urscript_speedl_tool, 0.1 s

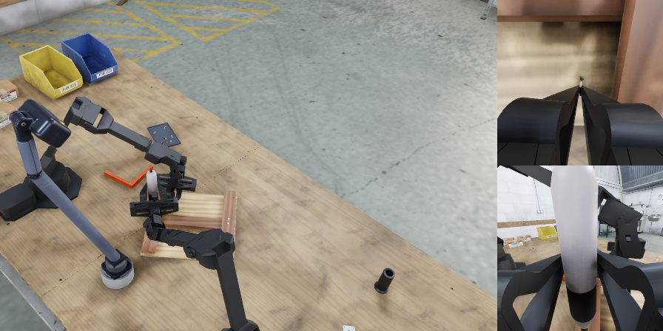R -200 1154 1083, -22 1 98, 98 -2 22, 32. L -137 1321 1175, 0 100 0, -100 0 8, 2. Camera 1339, 7 69 72, 99 -10 0

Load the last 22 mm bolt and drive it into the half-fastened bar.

speedl(in_tool([0.013, 0.000, -0.005, -0.03, 0.04, 0.00]), a=5) # right
rq_move(170) # right
speedl(in_tool([0.000, 0.000, 0.000, 0.00, 0.00, 0.00]), a=5) # left
rq_move(255) # left
